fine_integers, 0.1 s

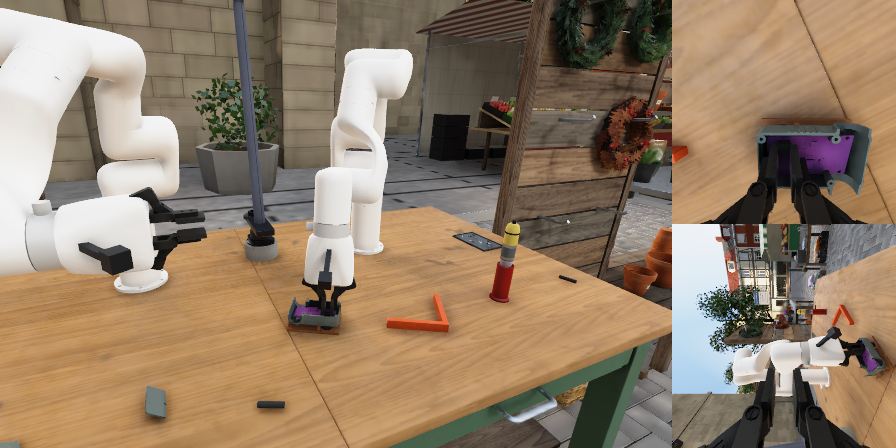R 504 -217 292, 0 100 0, 0 0 -100, 18. L 416 49 56, 12 -7 -99, -48 -88 1, 12. Camera 1054 -230 480, -86 39 -33, 41 91 3
50393,-21697,29166,-15705,-12,24,1800,41570,4865,5628,29950,-7675,2075,1189

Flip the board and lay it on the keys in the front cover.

50388,-21686,29172,-15707,-13,29,1800,41696,4790,5467,30141,-7695,976,715
